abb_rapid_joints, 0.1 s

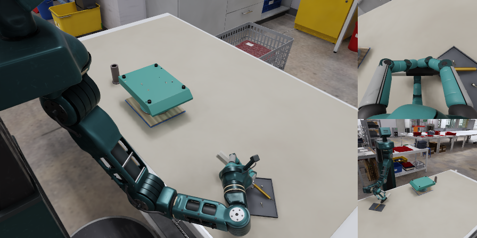R joints 58 24 77 98 -108 73, 491 -224 73, 76 42 -50, -8 -70 -71, 15, tips 0 -7 143, 6 4 144, -28 16 153. Torso joints 546. Base. Camera -33 -556 813, 46 59 -67, 79 -61 1
MoveAbsJ [58.2,24.2,76.5,98.0,-107.6,72.7], vmax, fine, tool0;
g_MoveTo 14.9;
Set_thumb [0.0,-7.4,143.0];
Set_index [6.4,3.7,144.2];
Set_middle [-28.2,16.3,152.6];
Set_torso [545.9];
Set_base [0.0,0.0,0.0];

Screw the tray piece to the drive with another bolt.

MoveAbsJ [58.2,24.5,76.4,98.0,-107.6,72.7], vmax, fine, tool0;
g_MoveTo 0.1;
Set_thumb [0.0,-3.4,140.5];
Set_index [-6.6,-4.3,134.2];
Set_middle [9.9,-5.8,128.6];
